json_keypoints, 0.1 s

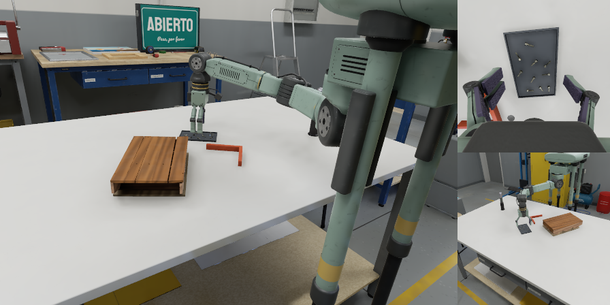R 868 13 46, 0 0 -100, 77 -64 0, 105. Base. Camera -174 598 460, 75 -53 -40, -56 -83 5
{"arm": {"points": [867.2, 12.2, 165.7, 820.0, 52.8, 45.6, 915.4, -27.5, 45.7]}, "base": [0.0, 0.0, 0.000]}

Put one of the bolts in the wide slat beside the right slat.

{"arm": {"points": [864.9, 10.3, 166.5, 834.7, 40.5, 46.4, 896.0, -19.3, 46.5]}, "base": [0.0, 0.2, 0.000]}
